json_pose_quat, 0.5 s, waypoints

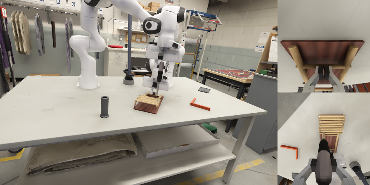R 524 21 270, -2 0 -100, -61 -79 1, 28. L 355 92 36, 19 -15 -97, 61 79 0, 2. Camera 1293 -425 406, -87 36 -33, 35 93 10
{"right": {"position": [0.524, 0.021, 0.270], "rotation": [0.003, 0.947, -0.322, -0.010], "gripper": 0.028}, "left": {"position": [0.355, 0.092, 0.036], "rotation": [0.115, 0.320, 0.940, -0.040], "gripper": 0.002}}

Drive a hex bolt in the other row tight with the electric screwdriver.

{"right": {"position": [0.525, 0.025, 0.268], "rotation": [0.001, 0.947, -0.322, -0.011], "gripper": 0.000}, "left": {"position": [0.356, 0.094, 0.031], "rotation": [0.110, 0.321, 0.940, -0.039], "gripper": 0.006}}
